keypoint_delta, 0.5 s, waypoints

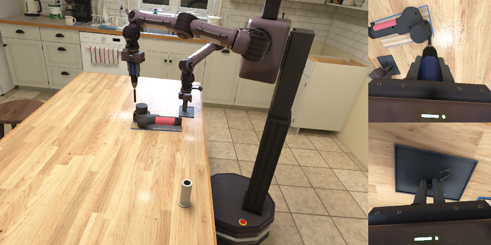R 67 710 1457, 0 100 -1, 25 -1 -97, 11. L -223 453 1304, 5 100 5, -96 4 29, 32. Base. Camera 725, 4 48 87, 100 -9 0

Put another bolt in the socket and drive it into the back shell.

R486502497499499499499499499 L500499500531498491470501509 B500500500
